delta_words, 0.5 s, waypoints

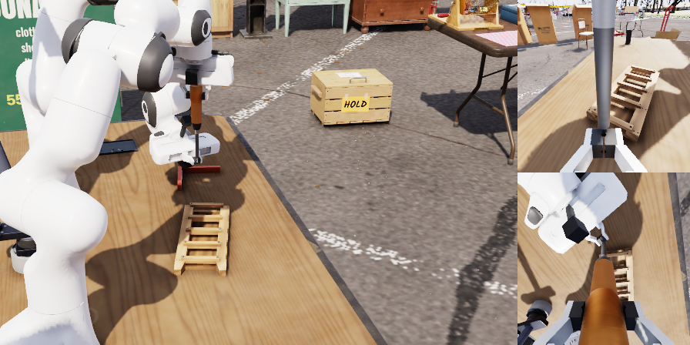R -155 617 1767, 0 100 1, 99 0 -14, 34. L -161 817 1778, 51 13 -85, -86 0 -52, 2. Camera 940, 1 43 90, 100 -2 0

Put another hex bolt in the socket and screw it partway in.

R up 1 cw 4 close 34 L right 0 close 2
